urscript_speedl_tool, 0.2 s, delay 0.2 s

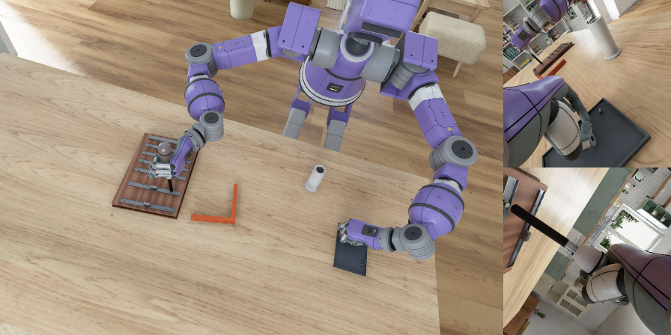R -194 733 504, -98 5 -19, 19 5 -98, 0, tips 35 64 102, 20 38 68, 5 37 67, -9 33 62. L 408 892 402, -12 99 7, 86 14 -50, 0, tips 18 -39 106, 19 -52 108, 6 -45 63, -10 -43 56. Base. Camera 902, 11 81 58, 99 -13 0

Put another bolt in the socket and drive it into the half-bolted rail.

speedl(in_tool([-0.004, 0.098, -0.075, -0.42, 0.52, -0.02]), a=5) # right
rq_move(255) # right
set_thumb([0.000, 0.000, 0.000]) # right
set_index([0.000, 0.000, 0.000]) # right
set_middle([0.000, 0.000, 0.000]) # right
set_ring([0.000, 0.000, 0.000]) # right
speedl(in_tool([-0.011, -0.073, -0.077, -0.01, -0.18, 0.07]), a=5) # left
rq_move(255) # left
set_thumb([0.000, 0.000, 0.000]) # left
set_index([0.000, 0.000, 0.000]) # left
set_middle([0.000, 0.000, 0.000]) # left
set_ring([0.000, 0.000, 0.000]) # left
set_base([0.000, 0.000, 0.00])
